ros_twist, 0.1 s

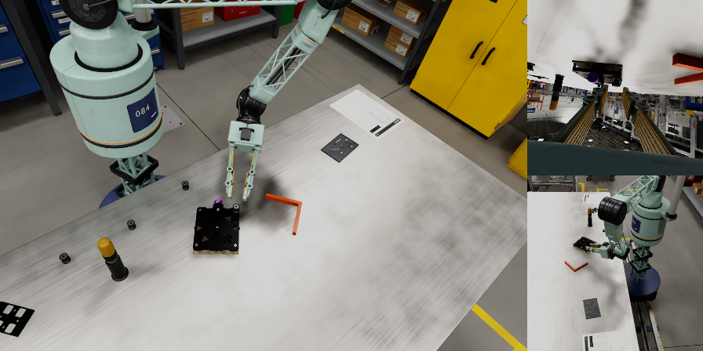R 529 -22 85, 39 -84 -38, 91 42 0, 36. Base. Camera 876 -629 1011, -26 59 -76, 86 50 9

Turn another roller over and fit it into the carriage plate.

twist: {linear: {x: 0.018, y: 0.100, z: 0.069}, angular: {x: 0.20, y: 0.08, z: 0.09}}
gripper: {position: 0.040}
cmd_vel: {linear: {x: 0.000, y: 0.000}, angular: {z: 0.00}}
